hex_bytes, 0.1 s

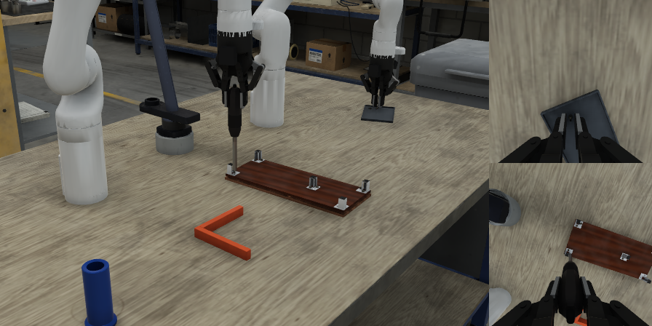R -18 368 1271, 1 100 1, 95 0 -31, 28. L 431 535 1833, 0 100 0, 78 0 -62, 12. Camera 571, 0 38 92, 100 -1 0

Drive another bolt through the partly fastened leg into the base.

7FD80080A800800800FFF7FE7FE81A800800800DC8
